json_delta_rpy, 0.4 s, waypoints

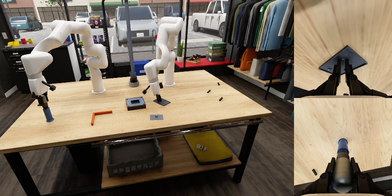R 465 -621 159, 0 -1 -100, 96 -29 1, 36. L 383 157 31, 6 25 -97, -97 23 0, 10. Camera 1522 -112 629, -88 14 -45, 17 98 -4

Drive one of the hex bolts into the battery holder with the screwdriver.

{"right": {"grip": 0.00}, "left": {"position": {"x": -0.1, "y": 0.0, "z": -1.0}, "rotation": {"roll": 0.0, "pitch": -0.1, "yaw": 0.0}, "grip": 0.06}}
